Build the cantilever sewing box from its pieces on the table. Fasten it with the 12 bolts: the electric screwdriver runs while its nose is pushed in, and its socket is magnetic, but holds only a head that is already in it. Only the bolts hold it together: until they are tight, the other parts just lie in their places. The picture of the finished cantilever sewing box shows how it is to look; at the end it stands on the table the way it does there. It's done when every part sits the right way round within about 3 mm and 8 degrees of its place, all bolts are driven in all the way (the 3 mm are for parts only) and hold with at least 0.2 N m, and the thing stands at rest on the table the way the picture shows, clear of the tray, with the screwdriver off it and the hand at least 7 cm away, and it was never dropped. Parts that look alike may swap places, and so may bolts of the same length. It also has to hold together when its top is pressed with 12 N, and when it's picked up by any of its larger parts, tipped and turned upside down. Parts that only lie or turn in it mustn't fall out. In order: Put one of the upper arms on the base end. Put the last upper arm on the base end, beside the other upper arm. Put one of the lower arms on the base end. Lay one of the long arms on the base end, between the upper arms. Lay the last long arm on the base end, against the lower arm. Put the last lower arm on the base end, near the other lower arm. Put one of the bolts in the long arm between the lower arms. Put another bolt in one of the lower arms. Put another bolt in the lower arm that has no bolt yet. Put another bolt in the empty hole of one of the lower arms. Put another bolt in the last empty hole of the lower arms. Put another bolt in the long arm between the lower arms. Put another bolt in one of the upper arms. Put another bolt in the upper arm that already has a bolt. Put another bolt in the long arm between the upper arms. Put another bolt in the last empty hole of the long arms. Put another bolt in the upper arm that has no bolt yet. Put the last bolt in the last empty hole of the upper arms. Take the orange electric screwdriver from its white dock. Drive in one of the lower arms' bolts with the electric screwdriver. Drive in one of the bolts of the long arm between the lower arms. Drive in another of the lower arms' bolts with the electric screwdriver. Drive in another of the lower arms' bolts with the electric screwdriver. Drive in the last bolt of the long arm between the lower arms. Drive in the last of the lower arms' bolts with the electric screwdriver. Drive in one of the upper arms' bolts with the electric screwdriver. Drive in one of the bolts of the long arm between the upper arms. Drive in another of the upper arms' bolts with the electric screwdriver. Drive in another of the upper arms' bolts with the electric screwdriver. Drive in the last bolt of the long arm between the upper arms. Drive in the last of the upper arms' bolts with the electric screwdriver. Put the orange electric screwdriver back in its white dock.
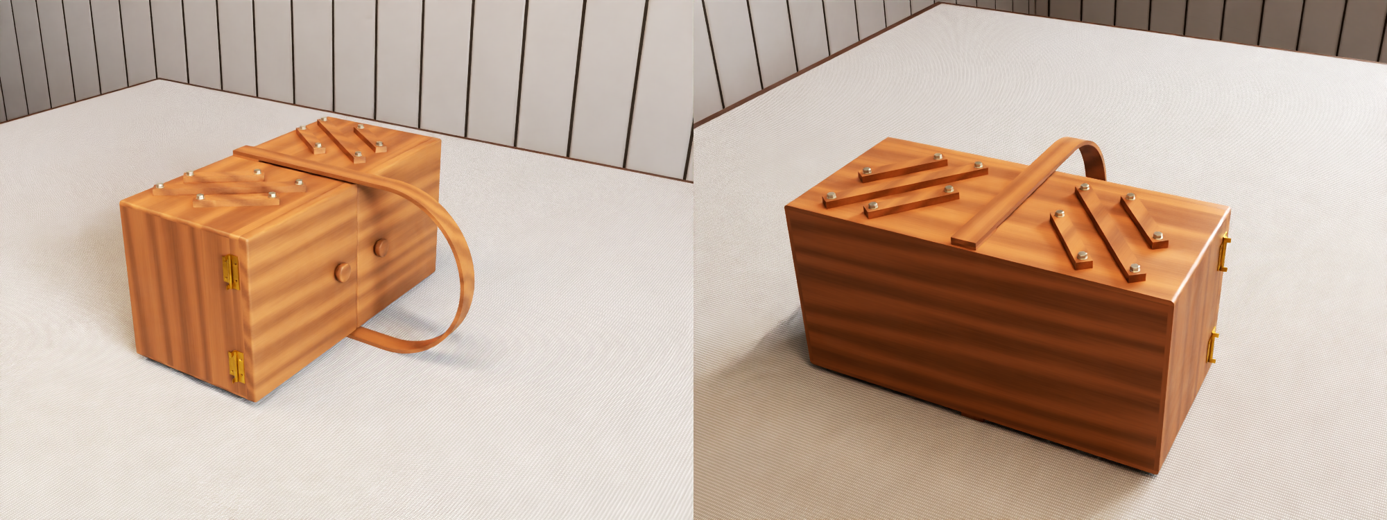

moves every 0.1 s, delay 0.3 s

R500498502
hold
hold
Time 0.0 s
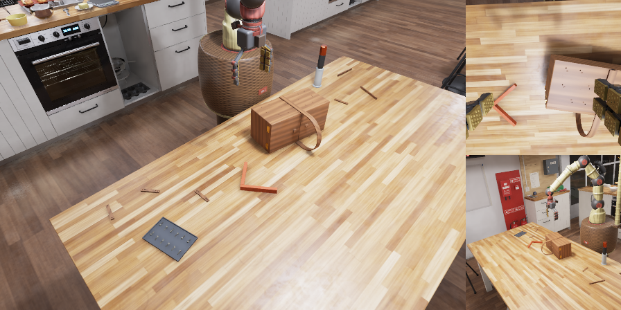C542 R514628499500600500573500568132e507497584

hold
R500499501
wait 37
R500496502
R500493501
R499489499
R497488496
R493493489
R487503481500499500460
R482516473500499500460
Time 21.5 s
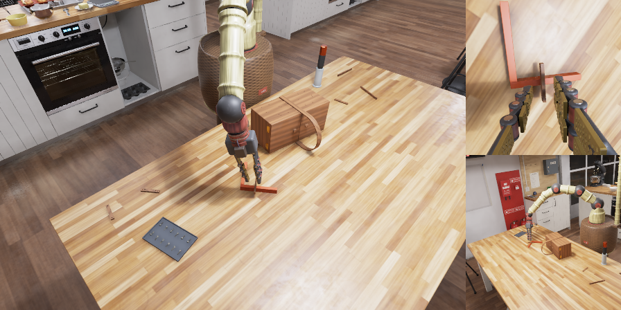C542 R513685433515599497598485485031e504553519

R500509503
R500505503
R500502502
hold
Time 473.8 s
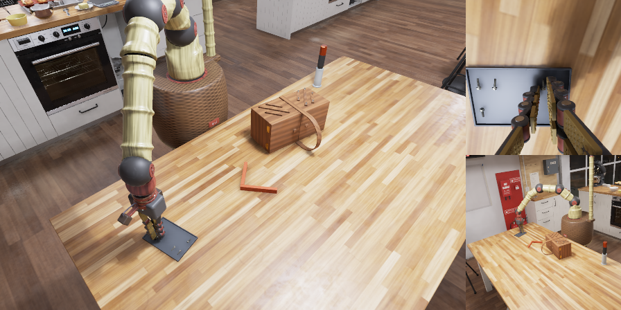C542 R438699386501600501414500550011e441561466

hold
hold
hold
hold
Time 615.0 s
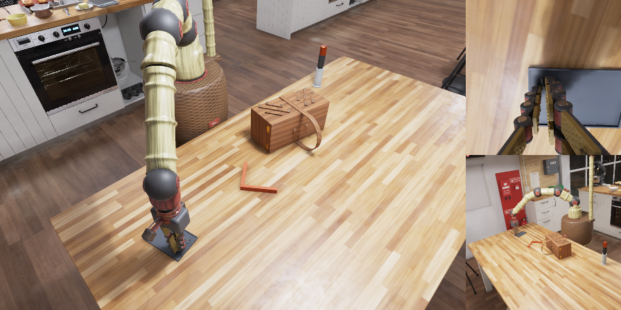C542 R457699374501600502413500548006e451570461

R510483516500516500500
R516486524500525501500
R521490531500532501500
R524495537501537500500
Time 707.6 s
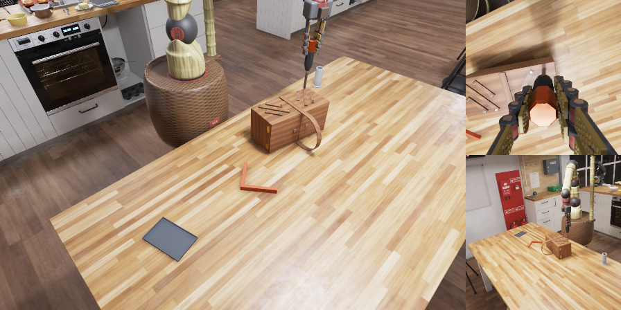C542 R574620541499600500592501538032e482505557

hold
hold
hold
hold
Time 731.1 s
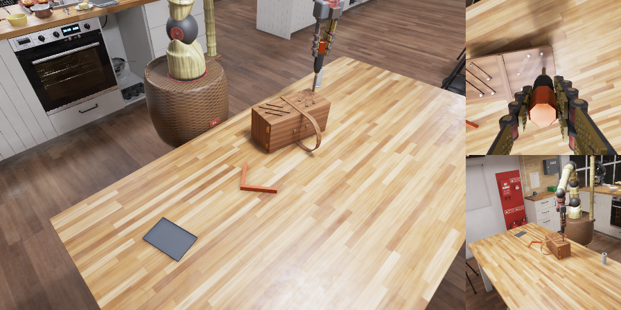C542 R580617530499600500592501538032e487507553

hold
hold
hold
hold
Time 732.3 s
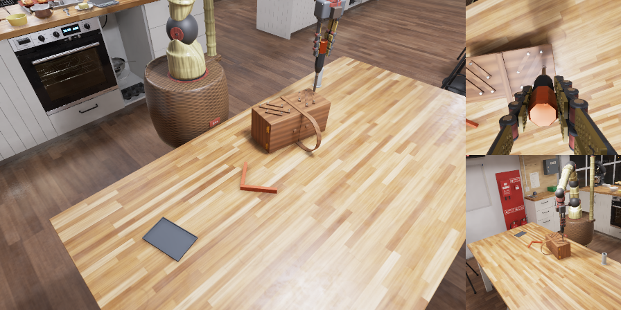C542 R581617530499600500592501538032e488507553

R498500500
R498499500
hold
hold
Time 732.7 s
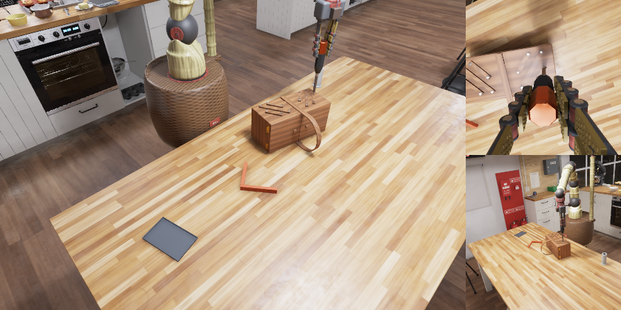C542 R581617530499600500592501538032e488507553

R498497500
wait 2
R498498500
R498500500
R498502500
R499504500
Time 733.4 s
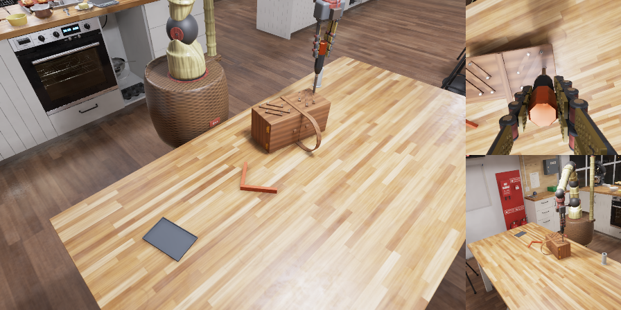C542 R581618530499600500592501538032e488507553

R499504500
R498505500
hold
R498502500
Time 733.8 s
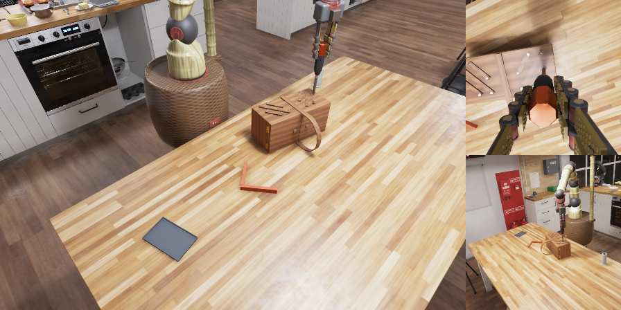C542 R581619530499600500592501538032e489507552

hold
R498502500
hold
hold
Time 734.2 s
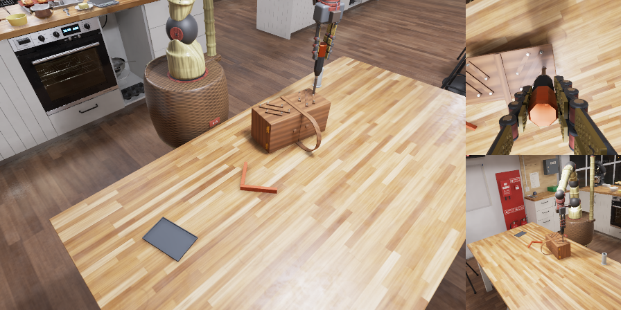C542 R581620530499600500592501538032e489508552

R497502500
hold
R497503500
hold
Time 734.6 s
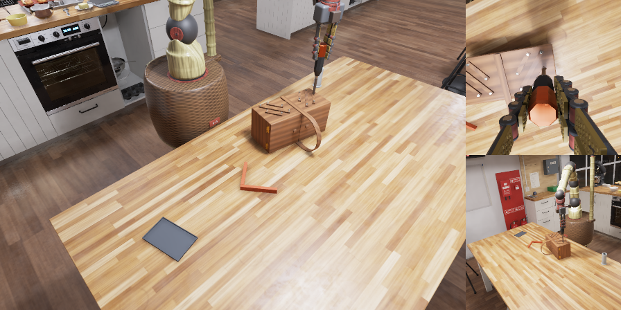C542 R581620530499600500592501538032e489508552

hold
hold
hold
R497503501
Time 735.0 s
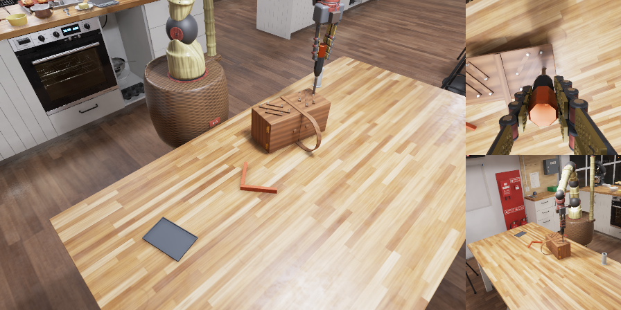C542 R581620530499600500592501538032e489508552

hold
hold
hold
R498503500
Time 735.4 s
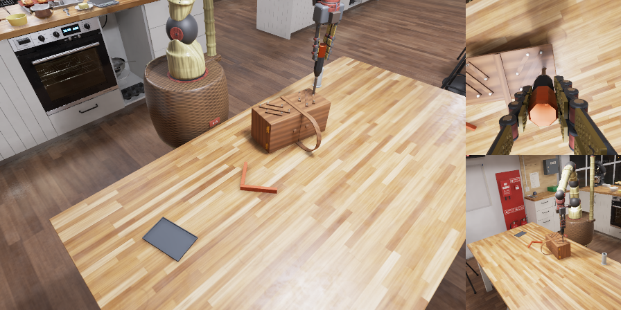C542 R581621530499600500592501538032e489508552

hold
hold
R497503500
hold
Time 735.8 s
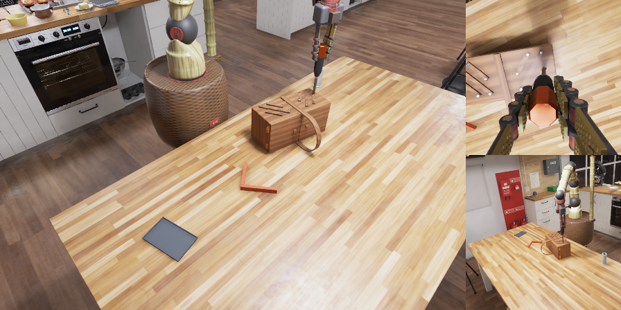C542 R581621530499600500592501538032e489508552

hold
hold
hold
R497503500
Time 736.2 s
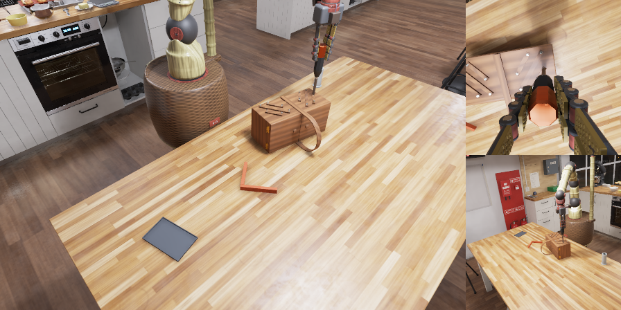C542 R581621530499600500592501538032e489508552

hold
R497503500
hold
hold
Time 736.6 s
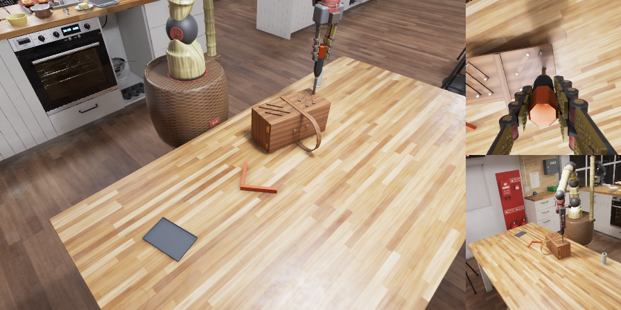C542 R581621530499600500592501538032e489508552

R498503500
hold
hold
R497503500
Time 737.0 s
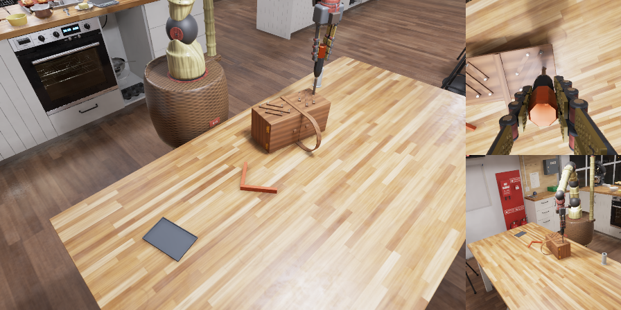C542 R581621530499600500592501538032e489508552

hold
R497503500
hold
hold
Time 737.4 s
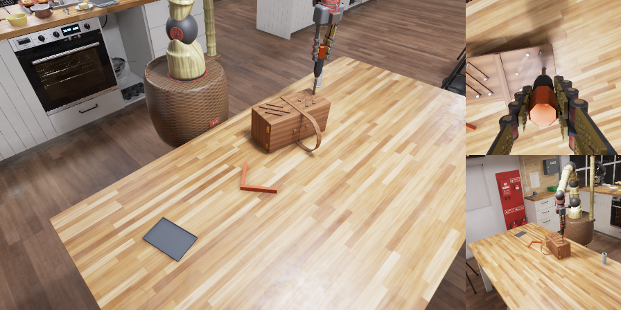C542 R581621530499600500592501538032e489508552

hold
R497504501
hold
R497503500
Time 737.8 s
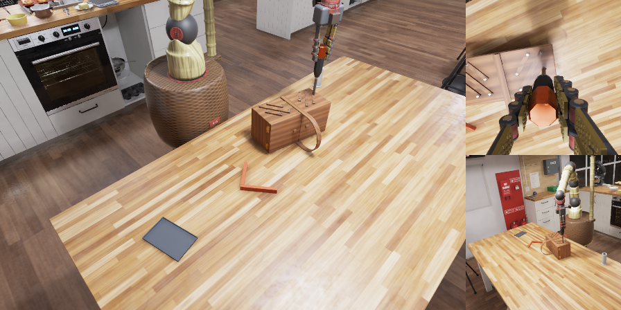C542 R581621530499600500592501538032e489508552

hold
hold
hold
hold
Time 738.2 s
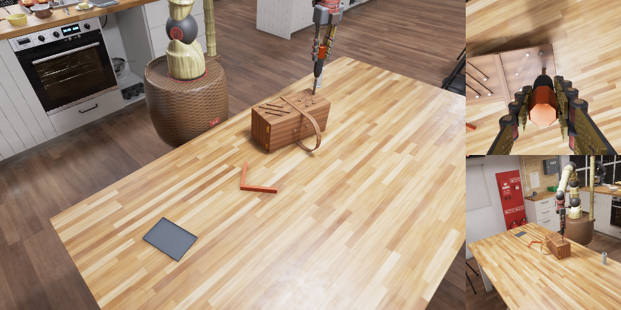C542 R581622530499600500592501538032e489508552

R497504500
hold
hold
R497503500
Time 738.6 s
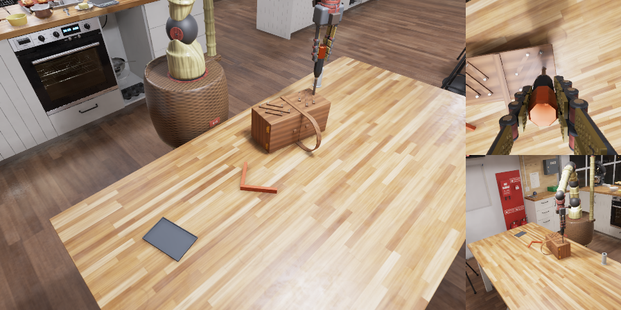C542 R581622530499600500592501538032e489508552

hold
hold
hold
hold
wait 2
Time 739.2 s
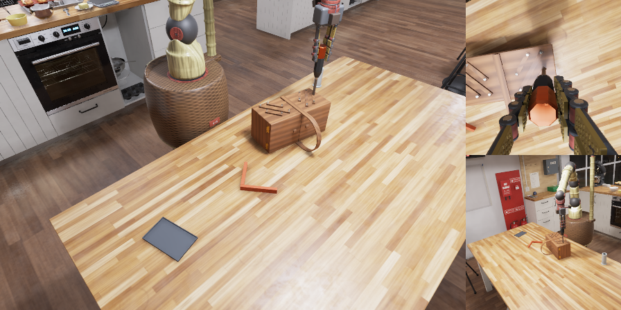C542 R581622530499600500592501538032e489508552

hold
hold
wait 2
R497501501
R498499501
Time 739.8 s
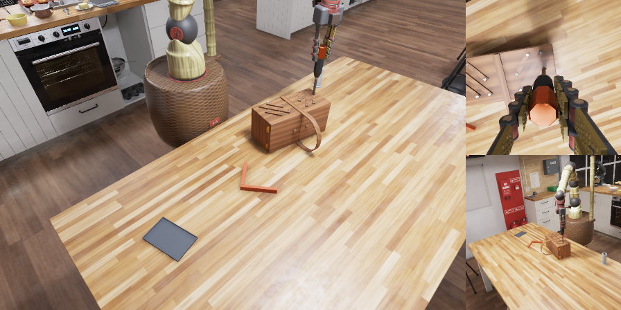C542 R581622530499600500592501538032e489508552

R498495501
R498492500
R497488497
R496484491
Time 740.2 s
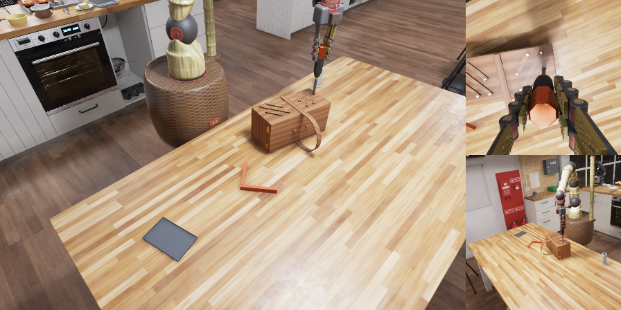C542 R581621530499600500592501538032e489508552

R495485480
R494492472
R494498470
R495502475
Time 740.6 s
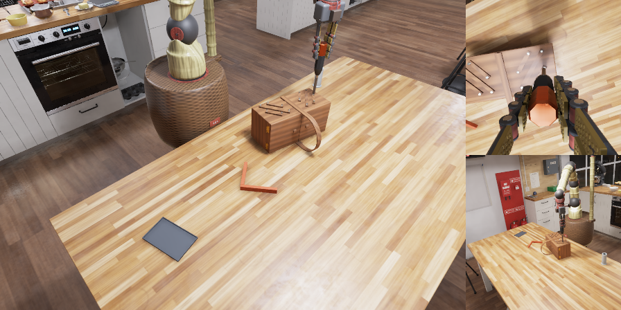C542 R580618528499600500592501538032e488507552

R496503485
R497502495
R497499500
hold
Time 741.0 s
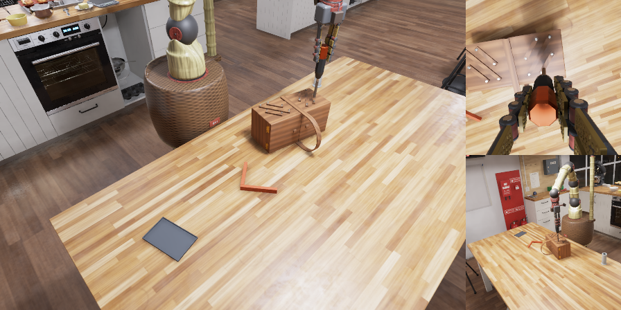C542 R579618516499600501592501538032e488508548

hold
R498498499
hold
hold
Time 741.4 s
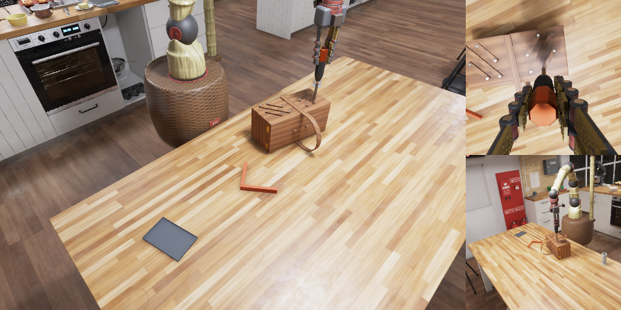C542 R578618516499600500592501538032e488508548

hold
hold
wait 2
R499498500
R499500499
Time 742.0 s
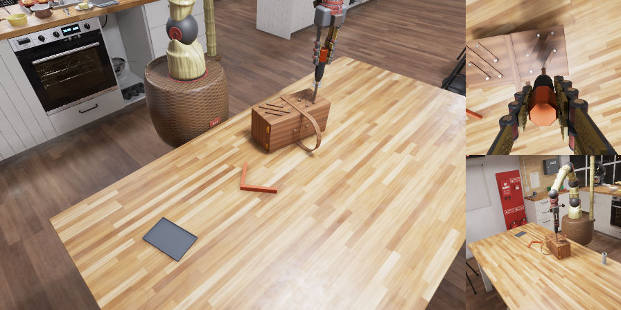C542 R578618516499600500592501538032e488508548

R499502499
R499503499
R498504500
R498504500
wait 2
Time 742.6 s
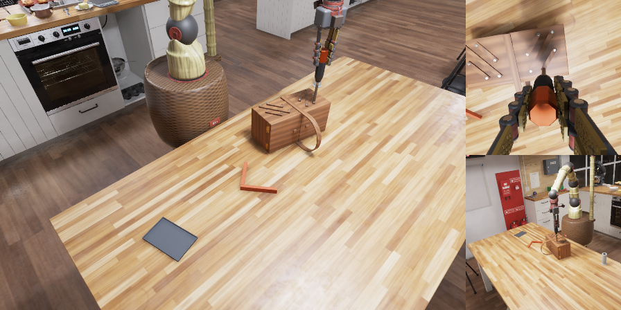C542 R579619515499600500592501538032e489508548

R498501501
R498502501
hold
R498503500
